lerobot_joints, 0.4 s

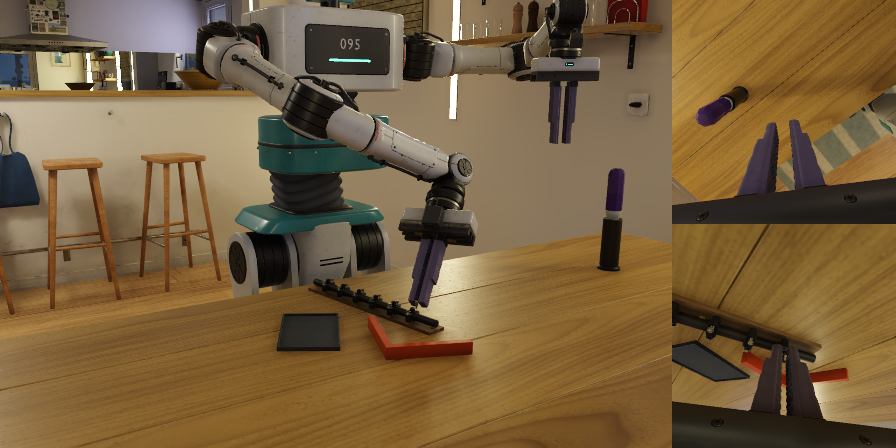R joints 70 -6 -110 73 -128 101 -32, 468 -63 40, 34 -55 -76, 87 50 3, 6. L joints 78 82 -61 116 -84 106 5, 359 399 286, 0 0 -100, -50 -87 0, 15. Torso joints 399. Base. Camera 1261 -707 379, -84 51 -20, 52 86 0
{"right_j1.pos": 70.5, "right_j2.pos": -5.6, "right_j3.pos": -110.3, "right_j4.pos": 73.0, "right_j5.pos": -127.9, "right_j6.pos": 101.3, "right_j7.pos": -31.9, "right_grip.pos": 5, "left_j1.pos": 77.8, "left_j2.pos": 82.2, "left_j3.pos": -60.8, "left_j4.pos": 116.3, "left_j5.pos": -83.9, "left_j6.pos": 105.8, "left_j7.pos": 4.5, "left_grip.pos": 12, "t1.pos": 398.8, "forward.pos": 0.0, "left.pos": 0.0, "turn_left.pos": 0.0}

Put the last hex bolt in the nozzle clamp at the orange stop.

{"right_j1.pos": 70.2, "right_j2.pos": -5.6, "right_j3.pos": -110.4, "right_j4.pos": 72.7, "right_j5.pos": -128.0, "right_j6.pos": 100.9, "right_j7.pos": -31.9, "right_grip.pos": 0, "left_j1.pos": 77.8, "left_j2.pos": 82.2, "left_j3.pos": -60.8, "left_j4.pos": 116.3, "left_j5.pos": -83.9, "left_j6.pos": 105.8, "left_j7.pos": 4.5, "left_grip.pos": 12, "t1.pos": 398.8, "forward.pos": 0.0, "left.pos": 0.0, "turn_left.pos": 0.0}
